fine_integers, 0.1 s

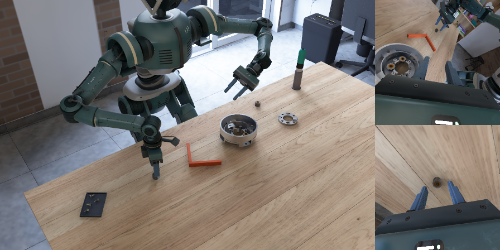R 398 -337 51, 0 0 -100, 91 -42 0, 50. L 360 105 187, 0 -90 -44, -91 -18 38, 40. Base. Camera 1354 -945 1130, -61 50 -61, 64 77 -2
39843,-33670,5056,26434,16945,-16,5022,36028,10498,18705,17675,-11301,7093,4035,0,0,0

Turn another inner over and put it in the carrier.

39839,-33676,4956,26386,17065,64,5022,36999,9315,18707,15262,-10303,8495,4035,-2,-1,0
